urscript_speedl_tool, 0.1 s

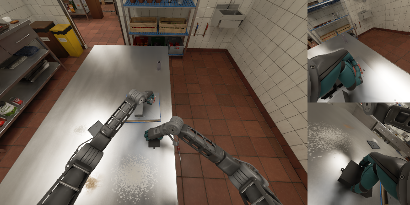R 4 689 171, 0 100 0, -100 0 -3, 62, tips 15 10 124, 21 87 126, 4 87 125, -12 88 121. L -10 639 427, 24 97 -4, -23 2 -97, 0, tips 17 -39 106, 19 -52 108, 7 -45 62, -10 -43 56. Base. Head 0 57. Camera 1481, 0 84 55, 100 0 0

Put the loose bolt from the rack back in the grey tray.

speedl(in_tool([0.000, 0.000, 0.000, 0.00, 0.00, 0.00]), a=5) # right
rq_move(129) # right
set_thumb([0.000, 0.000, 0.000]) # right
set_index([0.000, 0.000, 0.000]) # right
set_middle([0.000, 0.000, 0.000]) # right
set_ring([0.000, 0.000, 0.000]) # right
speedl(in_tool([-0.105, 0.108, -0.033, -0.16, 0.00, 0.68]), a=5) # left
rq_move(254) # left
set_thumb([0.000, 0.000, 0.000]) # left
set_index([0.000, 0.000, 0.000]) # left
set_middle([0.000, 0.000, 0.000]) # left
set_ring([0.000, 0.000, 0.000]) # left
set_base([0.000, 0.000, 0.00])
set_head([0.00, 0.00])
